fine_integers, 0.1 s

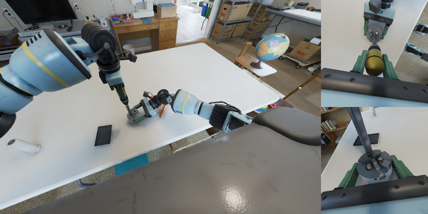R 538 5 44, -5 93 -38, 100 5 0, 75. L 533 20 242, 0 -1 -100, -100 -4 0, 35. Base. Head -20 53. Camera 168 -25 577, 56 -21 -80, -34 -94 0
53786,466,4406,-14415,-15182,-9720,7536,53326,2036,24202,22626,-21683,164,3521,0,0,0,-3490,9261

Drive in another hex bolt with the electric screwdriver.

53797,446,4426,-14410,-15172,-9735,6539,53215,1436,25303,22633,-21684,150,125,1,-15,0,-3486,9262
